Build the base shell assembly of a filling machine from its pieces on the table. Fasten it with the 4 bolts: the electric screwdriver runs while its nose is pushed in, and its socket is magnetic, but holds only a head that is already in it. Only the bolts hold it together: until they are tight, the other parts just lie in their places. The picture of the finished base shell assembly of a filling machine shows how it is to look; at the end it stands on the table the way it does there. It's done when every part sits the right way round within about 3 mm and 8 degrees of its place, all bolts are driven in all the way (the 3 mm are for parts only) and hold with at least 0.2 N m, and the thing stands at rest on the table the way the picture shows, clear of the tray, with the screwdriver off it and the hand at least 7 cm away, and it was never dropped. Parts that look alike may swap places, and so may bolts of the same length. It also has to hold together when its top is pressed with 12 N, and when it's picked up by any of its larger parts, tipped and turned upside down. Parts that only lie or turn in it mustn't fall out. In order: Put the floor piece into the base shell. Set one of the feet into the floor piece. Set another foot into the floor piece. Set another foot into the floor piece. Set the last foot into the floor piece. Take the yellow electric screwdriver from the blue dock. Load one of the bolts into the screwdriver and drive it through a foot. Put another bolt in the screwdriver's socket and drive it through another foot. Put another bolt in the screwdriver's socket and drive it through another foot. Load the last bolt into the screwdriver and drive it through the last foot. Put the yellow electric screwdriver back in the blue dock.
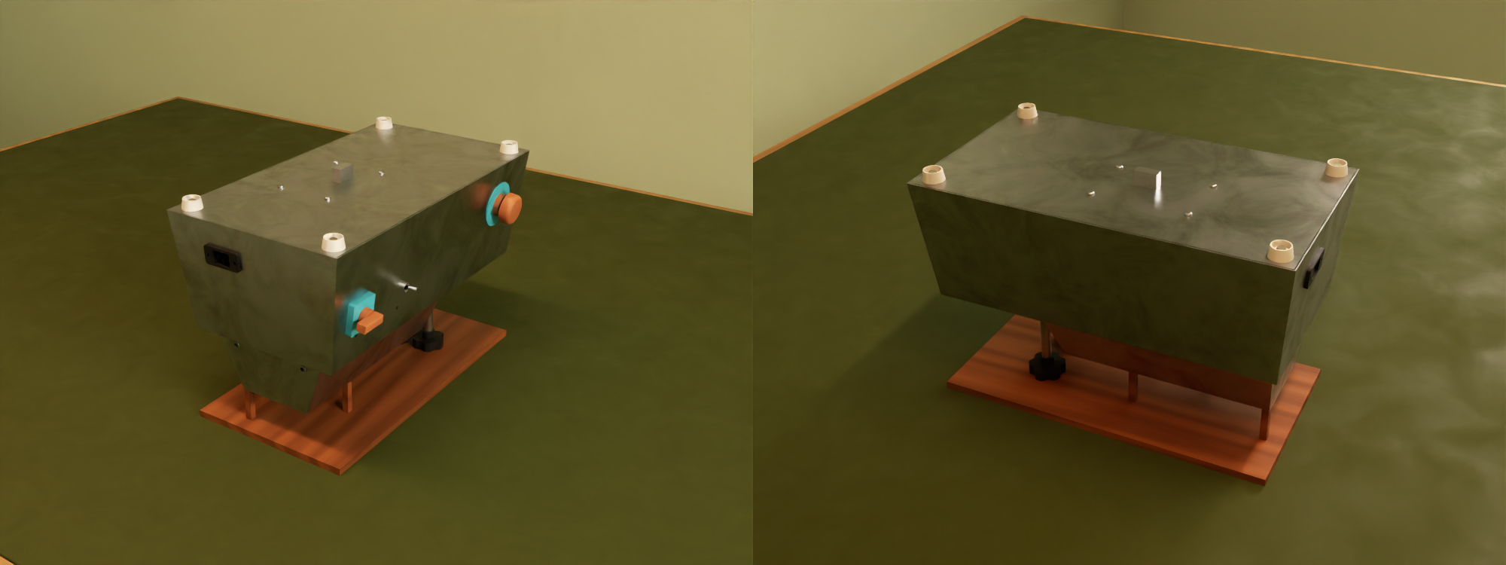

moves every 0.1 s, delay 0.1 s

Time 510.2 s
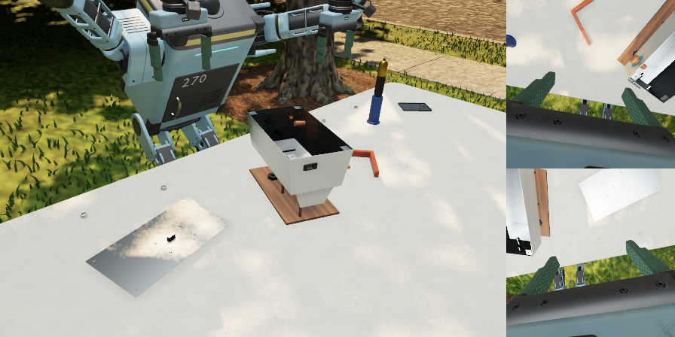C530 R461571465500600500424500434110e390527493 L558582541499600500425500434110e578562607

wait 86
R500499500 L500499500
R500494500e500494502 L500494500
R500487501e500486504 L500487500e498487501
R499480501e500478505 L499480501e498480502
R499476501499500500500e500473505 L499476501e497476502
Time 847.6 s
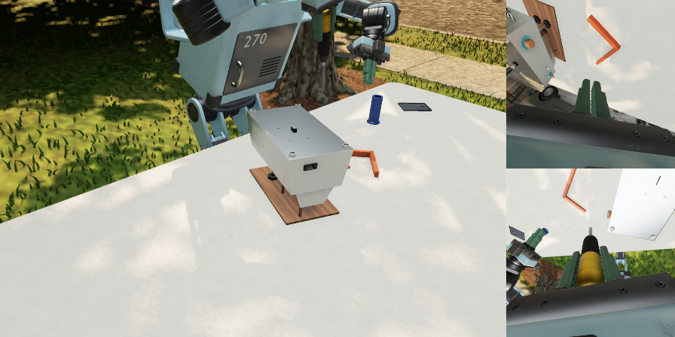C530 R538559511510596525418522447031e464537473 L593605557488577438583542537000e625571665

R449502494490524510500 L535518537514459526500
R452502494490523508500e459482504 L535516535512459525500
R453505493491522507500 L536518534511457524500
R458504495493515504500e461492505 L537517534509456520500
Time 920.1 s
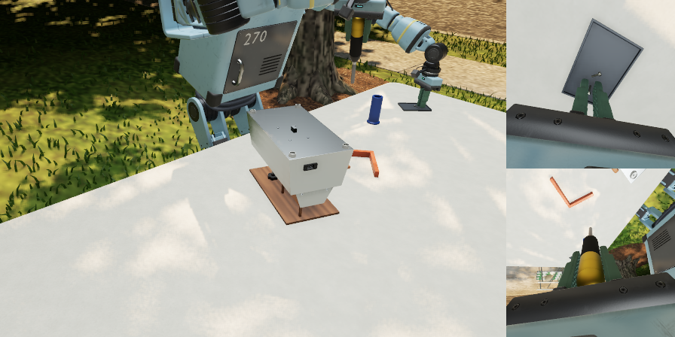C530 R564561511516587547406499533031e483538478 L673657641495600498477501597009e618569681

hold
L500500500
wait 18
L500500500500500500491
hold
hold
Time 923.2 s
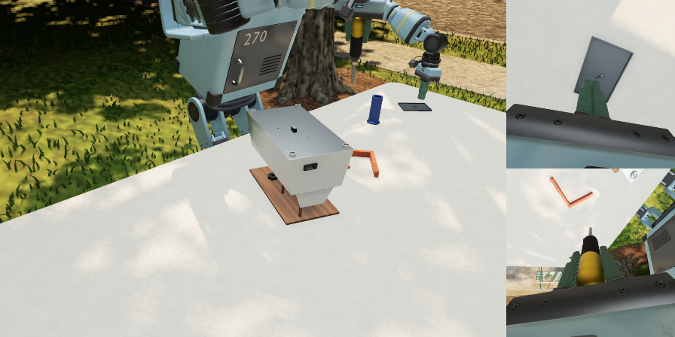C530 R564561511515587547405499533031e483538478 L667643635495600493494507600002e616559687

L465479463490521499500
L464479463490521499500
L464478463490521499500
L465479463490521499500
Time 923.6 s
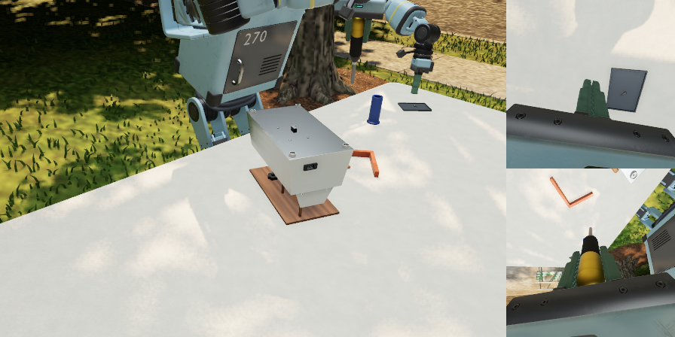C530 R564561511515587547405499533031e483538478 L651634619492598481525521595002e615554690

L465480461490521499500
L465482461491521498500
L465484461490520497500
L464486462489520496500
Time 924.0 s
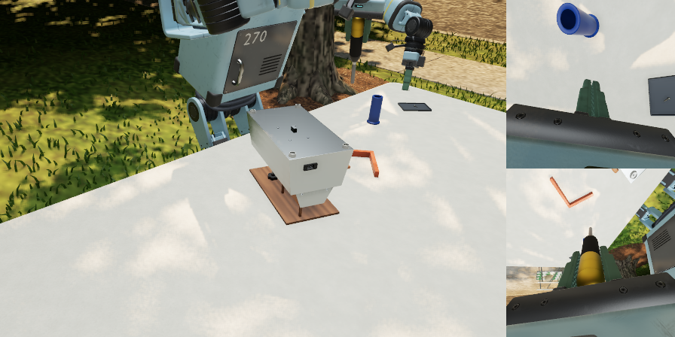C530 R564561511515587547405499533031e483538478 L636625602487595470554532578002e616556688

L463486461489519495500
L464485461489519493500
L465485462489518492500e507514485
L465486462489517491500
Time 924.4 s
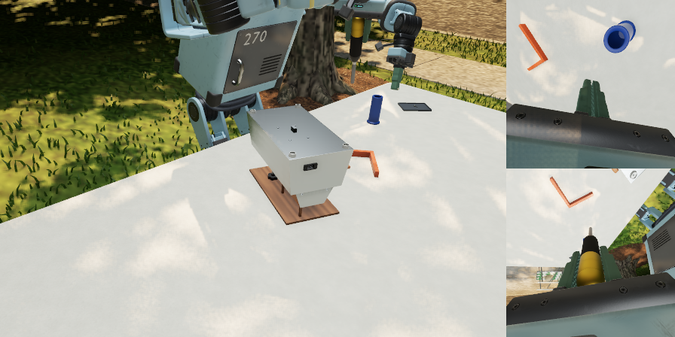C530 R564561511515587547405499533031e483538478 L620619585485590459577536552002e618562683

L464487462489517491500
L463487461489517491500
L464487461488517491500
L464487461488517490500
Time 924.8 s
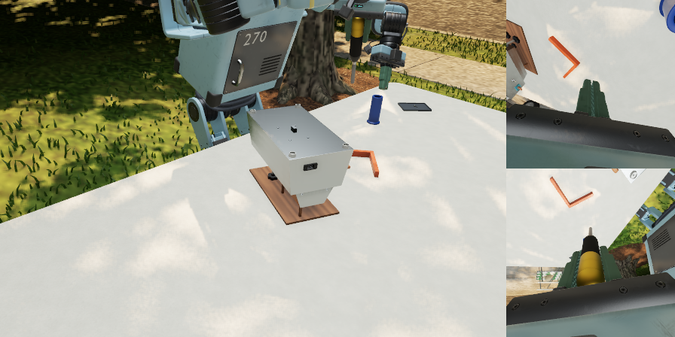C530 R564561511515587547405499533031e483538478 L604613568485584448592531524002e621572671

L463487462488517490500
L463487462489517490500
L463487462489517490500
L464486462489517491500
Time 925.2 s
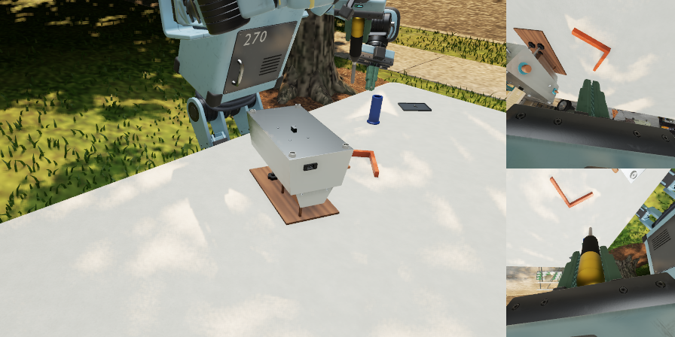C530 R564561511515587547405499533031e483538478 L588608551483577438598517494002e623583654

L467487467490515492500
L473489473492512493500
L480492481494509495500
L487494487496507497500
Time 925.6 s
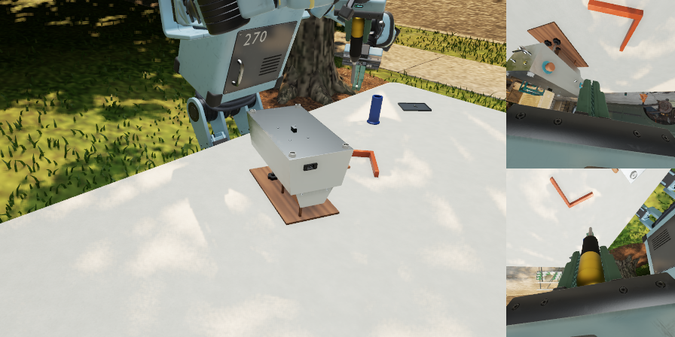C530 R564561511515587547405499533031e483538478 L574603538478570433596504472002e622587638

L494496493497503498500
hold
hold
hold
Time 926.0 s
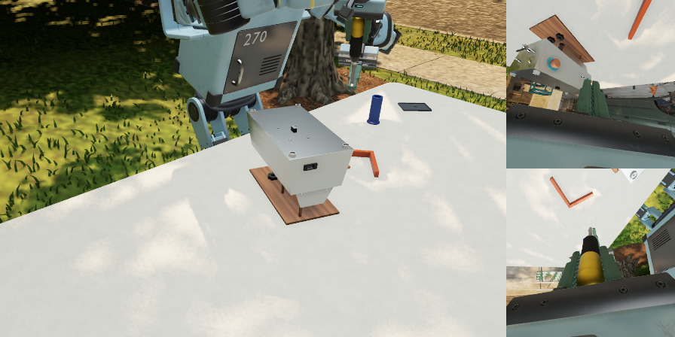C530 R564561511516587547405499533031e483538478 L572601535477569431595500468002e621588636

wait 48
R500500501
R501500503
R502501505
R502501506
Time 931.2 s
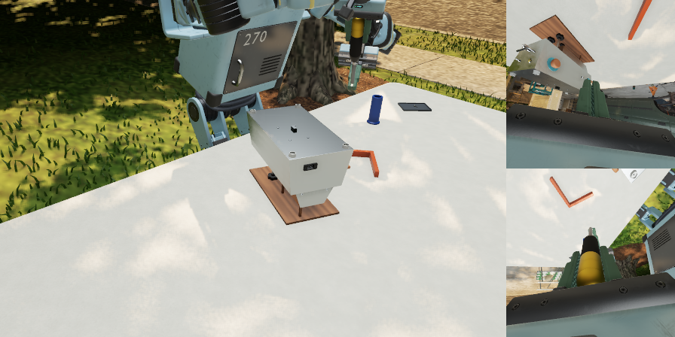C530 R565561512516587547405499533031e483538478 L572602535477569431595500468002e621588636

R501501505
R501501505
R501502504
R501502503
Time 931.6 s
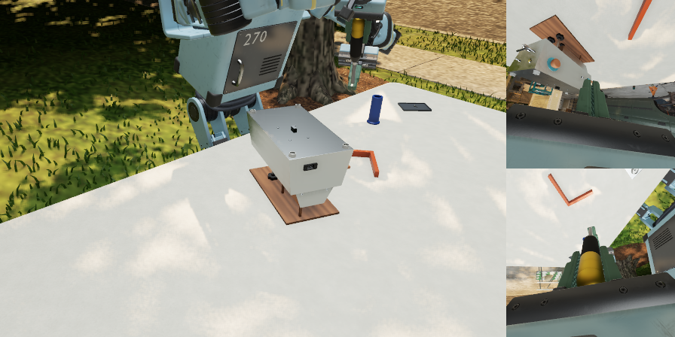C530 R565562514515587547405499533031e484539478 L572601535477569431595500468002e621588636

R500502502
R500501501
R500501501
R500501501
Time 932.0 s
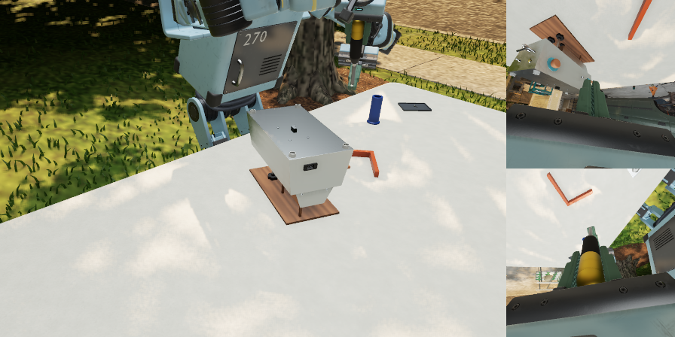C530 R565563515516587547406499533031e484539478 L572601535477569431595500468002e621588636

R500501501
hold
R500500501
R500501501
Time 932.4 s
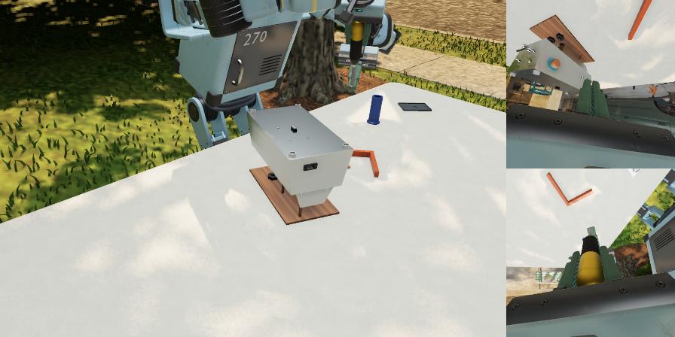C530 R566564515516587547406499533031e484540478 L572601535477569431595500468002e621588636

hold
R500501501
R500499500 L500499500
hold
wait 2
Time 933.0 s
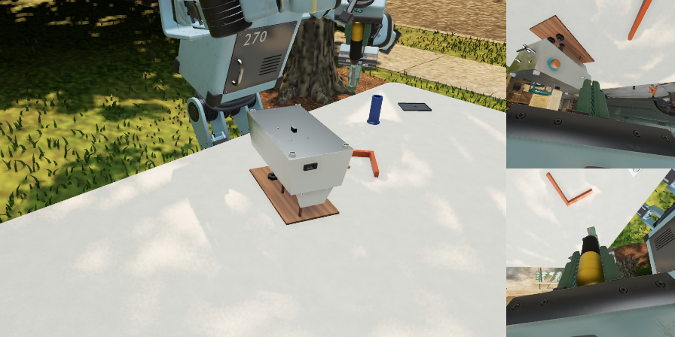C530 R566564515515587547405499533031e484540478 L572602535477569431595500468002e622588637

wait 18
R499499501
R500500502
hold
R503500501
R502500499
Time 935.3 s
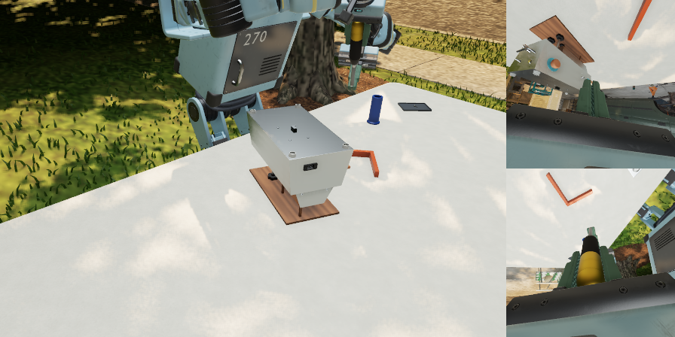C530 R566564515515587547405499533031e485540479 L572602535477569431595500468002e622588637

R501501498
R499501498
R498501499
R497500500
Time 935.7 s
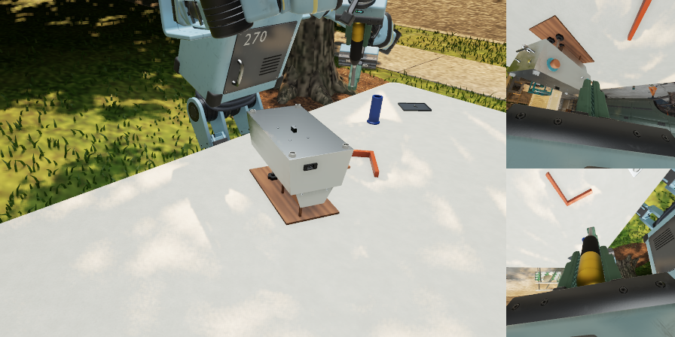C530 R566565515515586548405499532031e484540478 L572602535477569431595500468002e622588636

R497499502
R498499503
R499498503
R501499503
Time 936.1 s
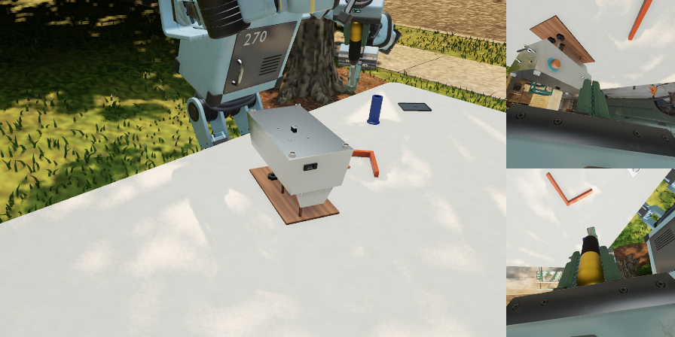C530 R565564515516587547406500533031e483540478 L572602535477569431595500468002e622588637

R502499502
R503499501
R502500500
R501501500
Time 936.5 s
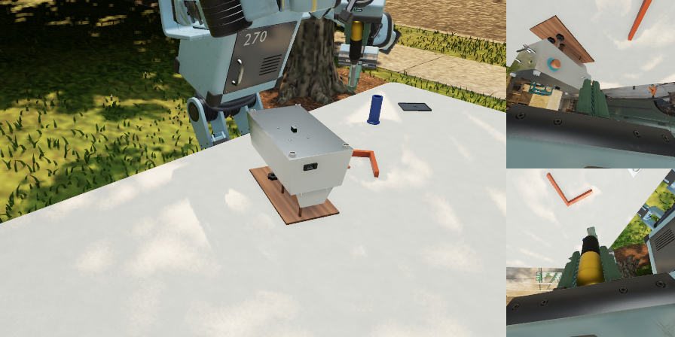C530 R566564516515587547405499533031e485540478 L572602535477569431595500468002e622588637

R499501500
hold
hold
hold
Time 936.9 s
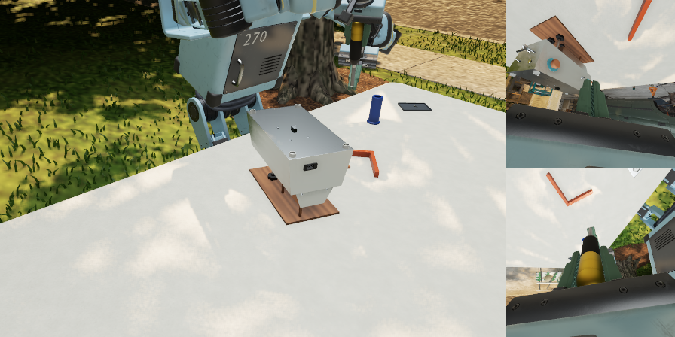C530 R565564515516587547406499533031e484540478 L572602535477569431595500468002e622588637

hold
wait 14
R499500501499492496500
R499500501497483491500
R500501501497478488500
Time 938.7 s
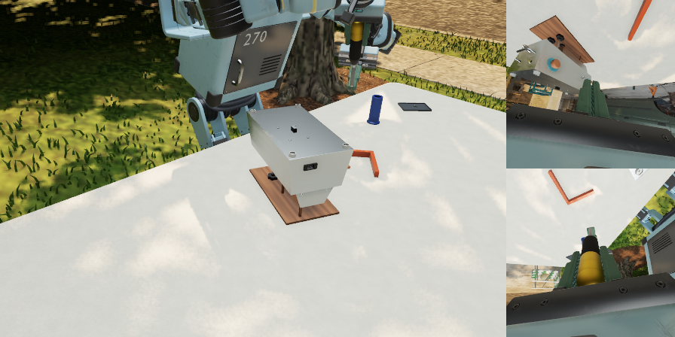C530 R565564516516587547402506521031e484541478 L572602535477569431595500468002e622588637

R500501500497477488500
R500501500496477488500
R500501501496477488500
R500500501496477488500
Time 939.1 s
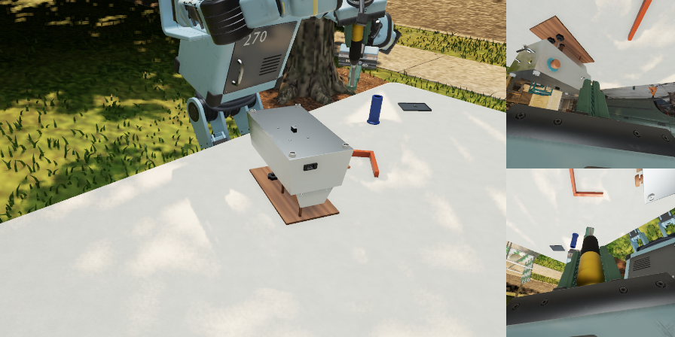C530 R565565515515587547404525486031e485544478 L572602535477569431595500468002e622588636

R500500500496477488500e502502500
R500501500496477488500
R500500500496477488500
R500499500496478488500
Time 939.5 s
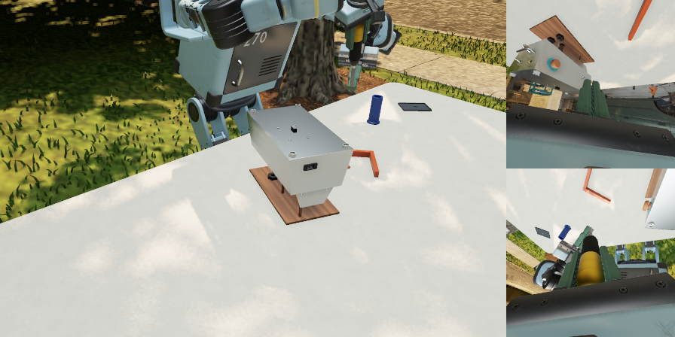C530 R565565515515587547422540452031e486546478 L572601535477569431595500468001e622588636

R500500500496478488500
R500500500496477488500
R500499500496478488500
R500499500498486492500
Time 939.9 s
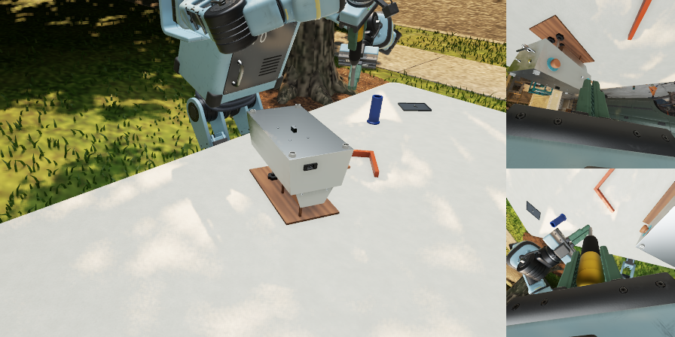C530 R565565515515587547450548428031e487548479 L572601535477569431595500468001e622588636

R500499500499494497500
hold
hold
hold
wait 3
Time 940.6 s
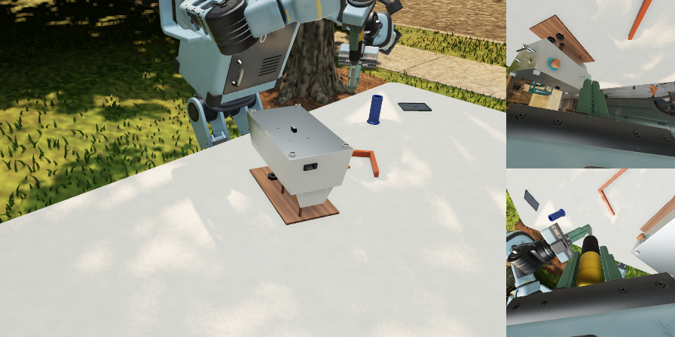C530 R566565515515587547456548425031e488548479 L572601535477569431595500468001e622588636

hold
hold
hold
hold
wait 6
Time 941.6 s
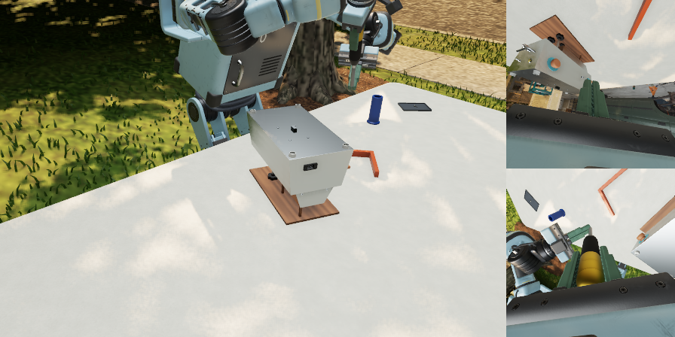C530 R566565515515587547455548425031e488548479 L572601535477569431595500468001e622588636

hold
hold
hold
hold
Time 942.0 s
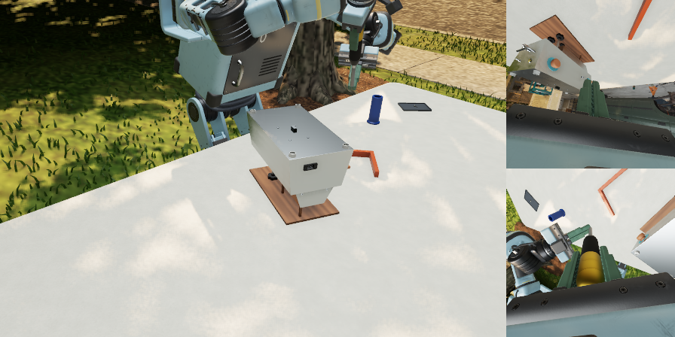C530 R566565515515587547455548425031e488548479 L572601535477569431595500468001e622588636

hold
hold
hold
hold
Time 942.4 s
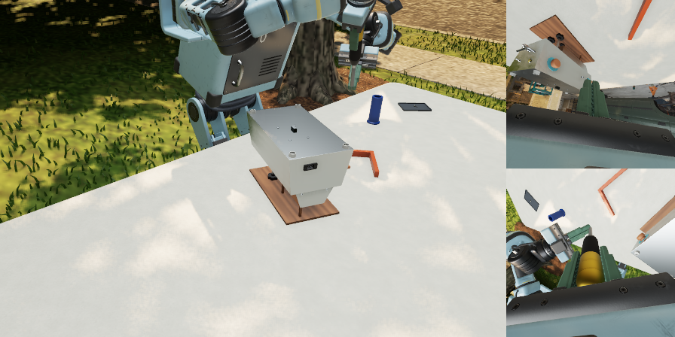C530 R566565515515587547455548425031e488548479 L572601535477569431595500468001e622588636

hold
hold
hold
hold
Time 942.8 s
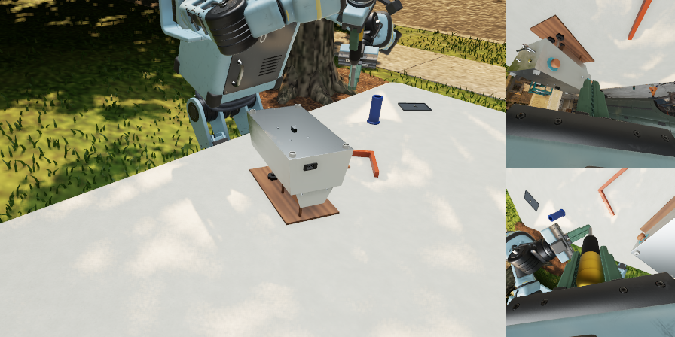C530 R566565515515587547456548425031e488548479 L572601535477569431595500468001e622588636

hold
hold
hold
hold
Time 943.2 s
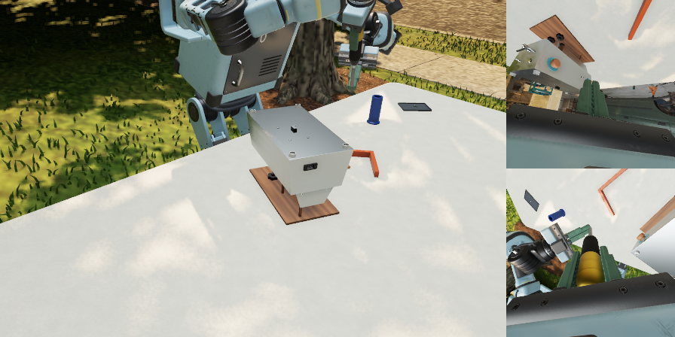C530 R566565515515587547456548425031e488548479 L572601535477569431595500468001e622588636

hold
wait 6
L500500500500500500514
L500501500500500500508
hold
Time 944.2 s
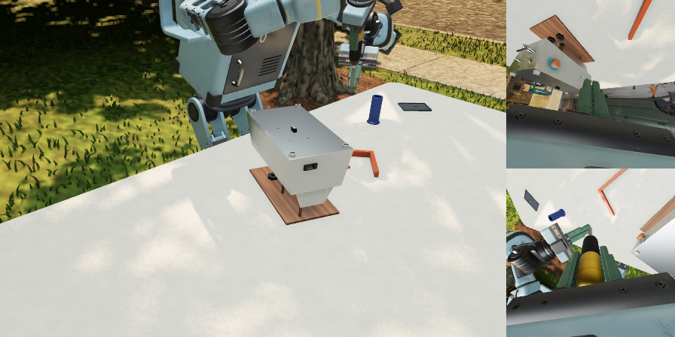C530 R566565515515587547455548425031e488548479 L572601535477569431595500468012e622588636

hold
hold
R498495497500501500500 L501496505
R495489491500502501500 L504490512501499501500
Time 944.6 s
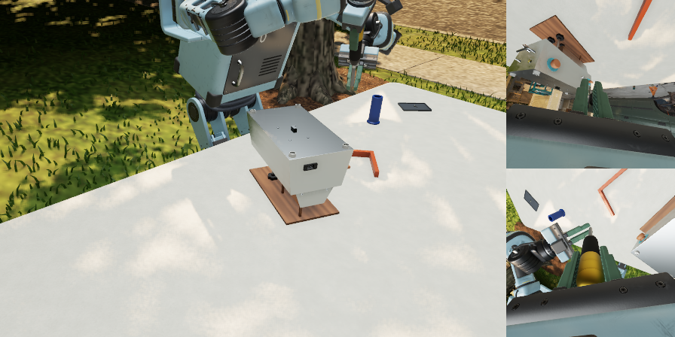C530 R565564515515587547455548425031e487548479 L572601536477569431595500468009e622588637

R489488479498507503500e488487496 L513492520504491506500
R481492467495513507500 L523501527508481513500
R475496460493517509500 L530510532512473519500
R473498457492519510500 L535516536514467524500
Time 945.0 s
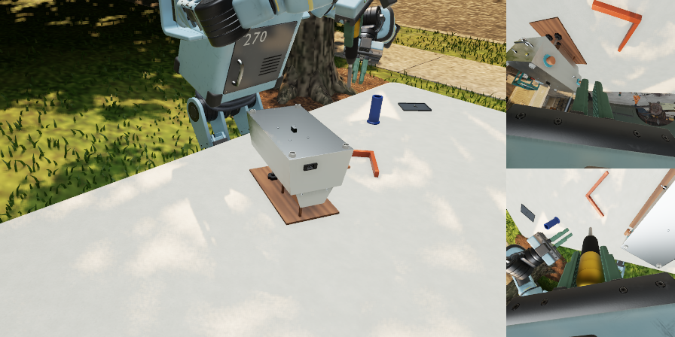C530 R558561502514591538438538431031e480543476 L581601547482573434598520495009e623584650

R472497457492520510500e474481495 L536517538515465525500
R472497457492520510500e474477497 L536517539515465525500
R471496456492520510500e474476498 L537517540515463525500
R472499456492520509500e477482499 L535518539515464524500
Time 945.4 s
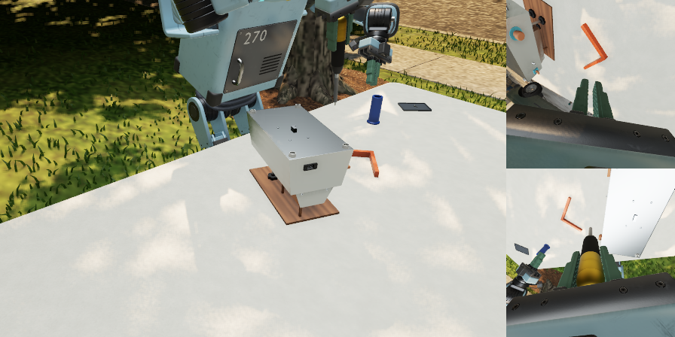C530 R545560483509597523415519450031e468534475 L597609564486581443570549552009e621575671

R472500456491520507500 L535516538514463523500
R473499456490520506500 L536513538513461521500
R472505456491519506500e481491500 L535517539513460519500
R472501457492517505500e481487502 L536515538512460517500
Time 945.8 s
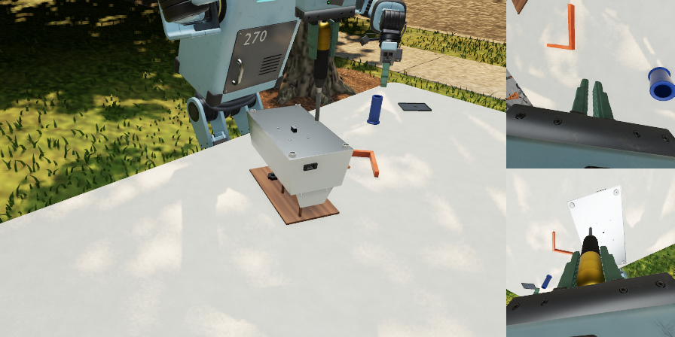C530 R533561463503600507403505476031e459530474 L613615581489588453511548587009e617563684

R474500461494513503500 L536515538511459516500
R479500468496507502500 L536514537511458515500
R484505476499503502500 L536517537512458515500
R489500483 L538516536511458514500
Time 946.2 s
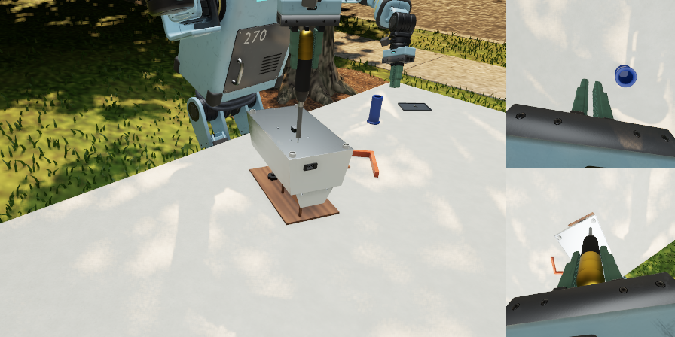C530 R523562448500600501401500490031e454529475 L629622598495593464446528579009e614552690

R494499491 L537517537510457513500
R498499497 L535517537509456511500
L536517537508456509500
L537517537507456507500
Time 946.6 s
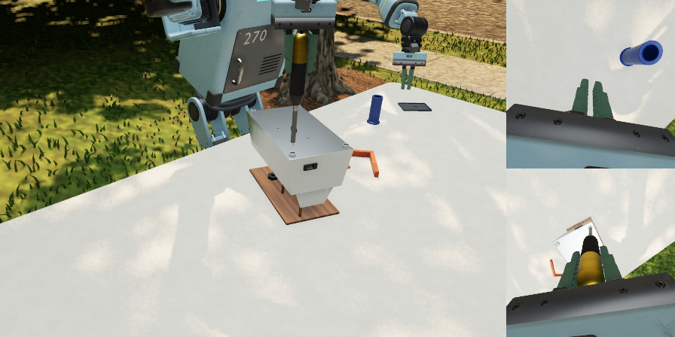C530 R521562446500600501401500489031e454530474 L645629614498597475404506529009e613549692

L536518537507455505500
L535518538508454505500
L534518537508456505500
L532517534507459504500
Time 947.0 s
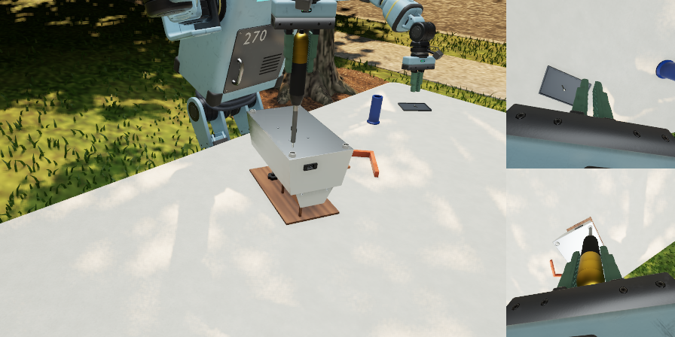C530 R521562446500600501401500489031e454530474 L661637630503599487407498462009e614552691

L526520528506465503500
L518525519504473502500
L510526511503482501500
L503521505502491500500
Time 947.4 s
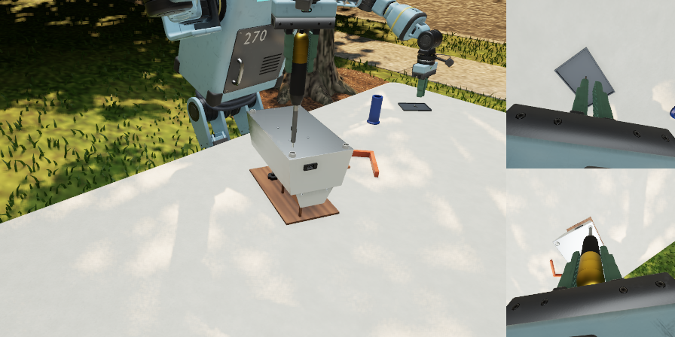C530 R521562446500600501401500489031e454530474 L670647639503600495431498427009e615561688

L500512501501496499500
hold
hold
hold
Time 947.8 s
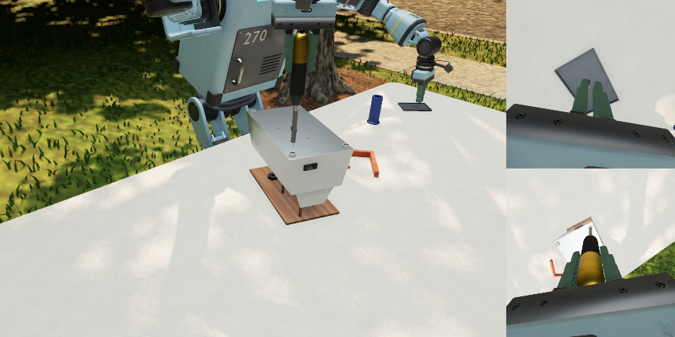C530 R521562446500600501401500489031e454530474 L670650639504600496434500425009e615562687

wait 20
R500500501
R500502502
R500503503
R500504504
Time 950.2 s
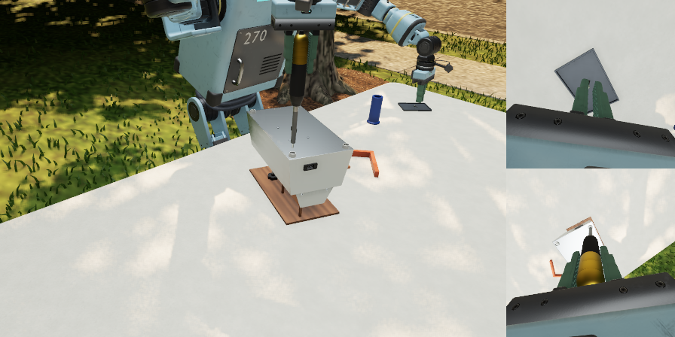C530 R521563446500600501401500489031e453530474 L670650639504600496434500425009e615562687

R500504504
R500504502
R501504500
R501504500
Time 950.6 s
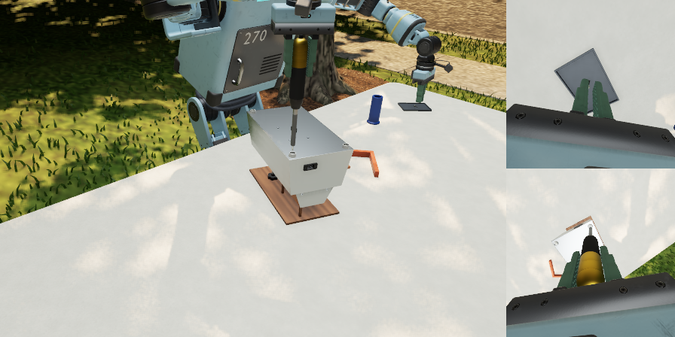C530 R522566447500600501401500489031e452531474 L670650639504600496434500425009e615562687

R500504500
R500503500e498498500
R500502500
R500500501
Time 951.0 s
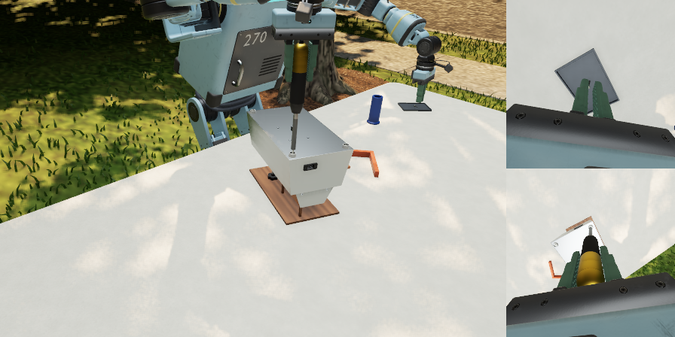C530 R522568447499600502401499489031e452532474 L669651639504600496434500425009e615563688

R500497501499500499500
R500503500
R500503499 L500502500
R500499500 L500500500
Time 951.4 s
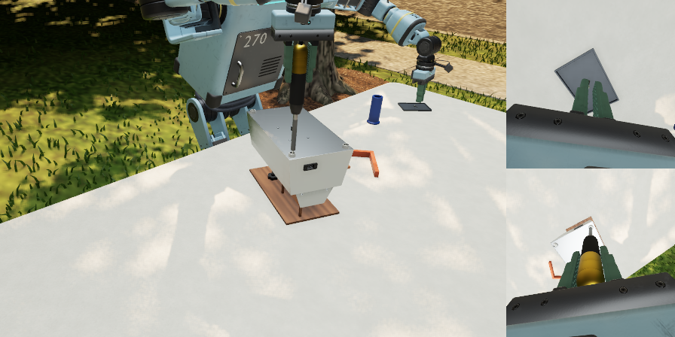C530 R522568447500600501401500489031e452532474 L670650639504600496434500425009e615563688

R500500501
hold
hold
hold
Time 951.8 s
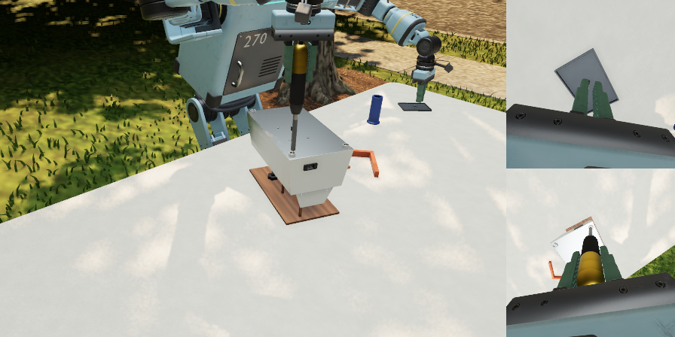C530 R522568448500600501401500489031e452532474 L670650639504600496434500425009e615562688

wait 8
R501499500
R501498500
hold
hold
R499499500
R499500500
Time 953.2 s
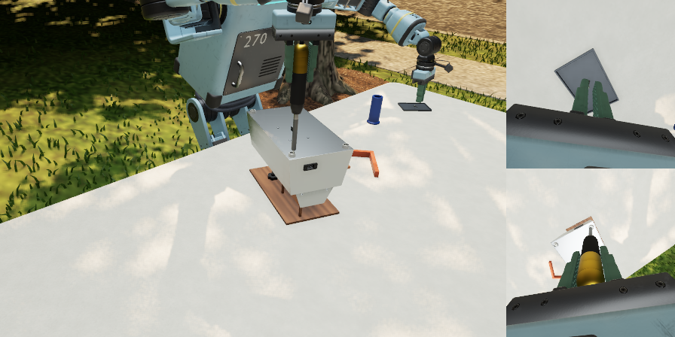C530 R522568448500600501401500489031e452532474 L670650639504600496434500425009e615562688

R500501500
hold
R500499500
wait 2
R500500501
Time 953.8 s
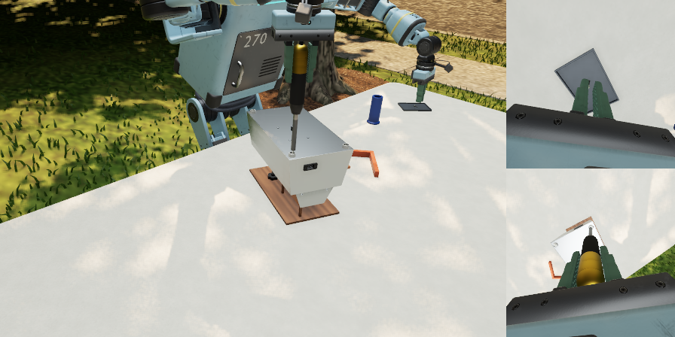C530 R522568447500600501401500489031e452532474 L670650639504600496434500425009e615562688

hold
hold
hold
hold
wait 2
